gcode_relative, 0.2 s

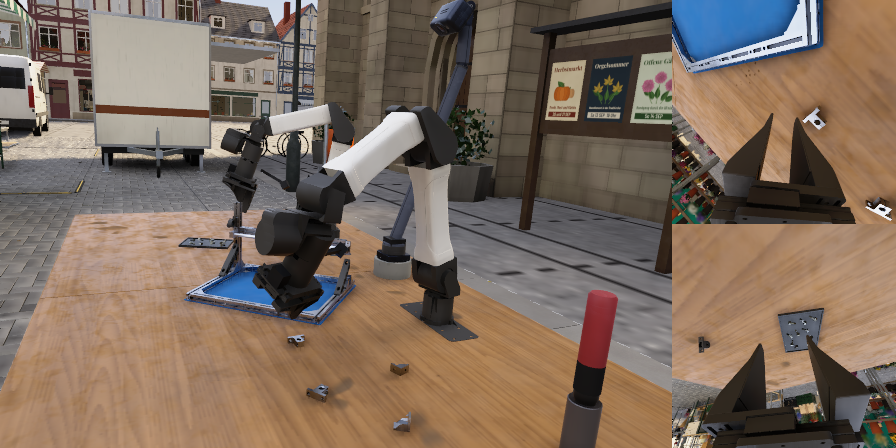R 305 -402 115, 32 -11 -94, 33 94 0, 56. L 381 293 58, 26 -40 -88, -39 79 -47, 28. Camera 655 1112 408, -39 -90 -21, -92 39 5

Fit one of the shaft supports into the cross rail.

T2 G91 G1 X-0.2 Y5.3 Z-0.2 A-1.6 B4.1 C5.9 S28.2
